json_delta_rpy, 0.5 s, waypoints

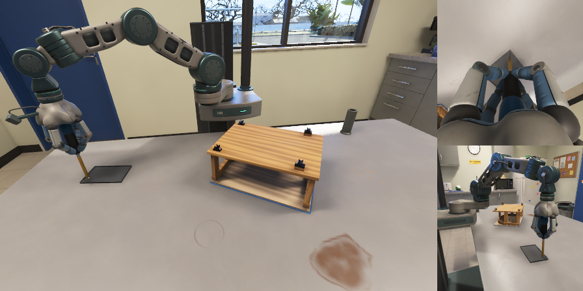R 409 -529 133, 0 0 -100, -100 4 0, 16, tips 0 -17 154, 17 0 155, 0 18 155, -17 0 155. Base. Camera 1024 -125 448, -86 10 -51, 14 99 -4

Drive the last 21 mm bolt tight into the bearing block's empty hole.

{"arm": {"position": {"x": -45.6, "y": 57.2, "z": -9.2}, "rotation": {"roll": -24.7, "pitch": -19.6, "yaw": 1.5}, "grip": 0.01, "thumb": {"thumb_x": 0.0, "thumb_y": 18.1, "thumb_z": -10.0}, "index": {"index_x": -29.0, "index_y": 0.0, "index_z": -20.0}, "middle": {"middle_x": 1.0, "middle_y": -34.0, "middle_z": -26.0}, "ring": {"ring_x": 31.0, "ring_y": 0.0, "ring_z": -21.1}}, "base": {"forward": 0.1, "left": -0.1, "turn_left": 0.0}}
